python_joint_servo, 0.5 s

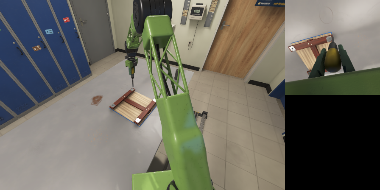R joints -13 42 86 2 50 -38, 928 202 197, 2 3 -100, 76 -65 0, 34. Torso joints 580. Base. Head -5 42. Camera 23 187 748, 74 -7 -67, -9 -100 0
arm.servo_j([-0.220, 0.726, 1.509, 0.035, 0.874, -0.669])
arm.gripper.move(0.034)
torso.move(0.580)
base.move(0.000, 0.000, 0.000)
head.move(-0.089, 0.733)

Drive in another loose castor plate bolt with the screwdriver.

arm.servo_j([-0.236, 0.723, 1.527, 0.035, 0.858, -0.654])
arm.gripper.move(0.022)
head.move(-0.086, 0.734)
